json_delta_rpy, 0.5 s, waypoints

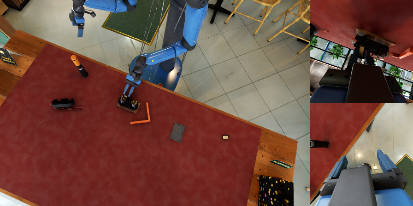R 505 -311 178, 36 -8 -93, -21 -98 0, 92. L 496 215 81, 76 29 -58, -48 85 -20, 24. Base. Camera 671 599 1154, -24 -20 -95, -78 63 7

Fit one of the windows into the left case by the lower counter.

{"right": {"position": {"x": 0.2, "y": 0.0, "z": -0.1}}, "left": {"position": {"x": 2.2, "y": -4.9, "z": -2.6}, "rotation": {"roll": 8.8, "pitch": 5.3, "yaw": 0.7}, "grip": 0.00}, "base": {"forward": 0.0, "left": -0.1, "turn_left": 0.0}}
